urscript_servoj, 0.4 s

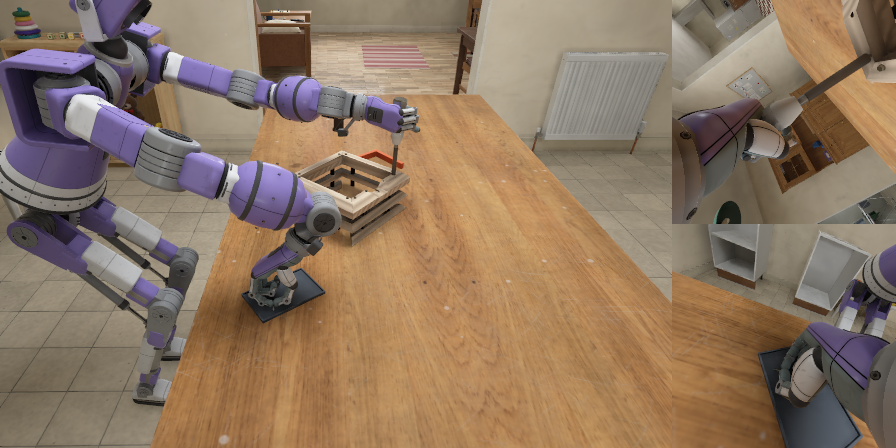R joints 116 41 -115 51 102 -101 -160, 494 -424 -1, 3 -26 -96, -99 11 -6, 0, tips 18 39 106, 19 52 107, 6 43 74, -10 40 66. L joints 104 -2 -60 44 -10 -26 -24, 837 -31 251, 93 37 -7, -37 93 4, 0, tips 35 -64 103, 20 -38 68, 6 -37 67, -9 -33 62. Torso joints 343. Base. Camera 605 -1076 638, 2 83 -56, 100 -2 1
servoj([2.0229, 0.7134, -2.0132, 0.8897, 1.7764, -1.7583, -2.7993]) # right
rq_move(255) # right
set_thumb([0.018, 0.039, 0.106]) # right
set_index([0.019, 0.052, 0.107]) # right
set_middle([0.006, 0.043, 0.074]) # right
set_ring([-0.010, 0.040, 0.066]) # right
servoj([1.8233, -0.0316, -1.0519, 0.7731, -0.1678, -0.4558, -0.4220]) # left
rq_move(255) # left
set_thumb([0.035, -0.064, 0.103]) # left
set_index([0.020, -0.038, 0.068]) # left
set_middle([0.006, -0.037, 0.067]) # left
set_ring([-0.009, -0.033, 0.062]) # left
set_torso([0.343])
set_base([0.000, 0.000, 0.0000])

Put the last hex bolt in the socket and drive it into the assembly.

servoj([2.0485, 0.7118, -2.0589, 0.8992, 1.8083, -1.7468, -2.7996]) # right
set_thumb([0.018, 0.041, 0.105]) # right
set_index([0.019, 0.049, 0.106]) # right
set_middle([0.006, 0.043, 0.068]) # right
set_ring([-0.010, 0.040, 0.061]) # right
servoj([1.8155, -0.0344, -1.0481, 0.7683, -0.1943, -0.4508, -0.4087]) # left
set_thumb([0.035, -0.065, 0.102]) # left
set_index([0.022, -0.045, 0.058]) # left
set_middle([0.006, -0.046, 0.057]) # left
set_ring([-0.010, -0.043, 0.051]) # left
